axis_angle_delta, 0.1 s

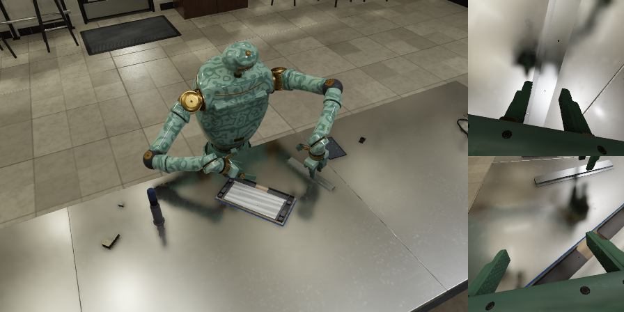R 477 -110 63, 0 82 -58, 98 10 14, 110. L 604 184 37, -5 15 -99, -29 94 16, 40. Base. Camera 1470 -598 1192, -67 29 -68, 42 91 -2

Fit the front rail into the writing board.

right position: 0.0 0.0 0.0
left position: 0.1 0.1 -0.7; gripper: 3.5
